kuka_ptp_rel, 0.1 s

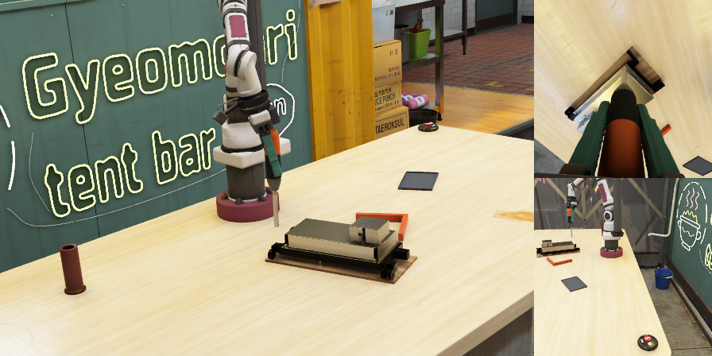R joints 38 13 106 -6 74 -124, 313 -172 228, 12 20 -97, -85 53 0, 35. Camera 1545 -1274 748, -72 63 -31, 67 74 -7

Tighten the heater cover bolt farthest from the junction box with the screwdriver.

PTP_REL {A1 -0.43, A2 0.25, A3 0.31, A4 0.33, A5 -0.64, A6 0.15}
GRIP(24.7)
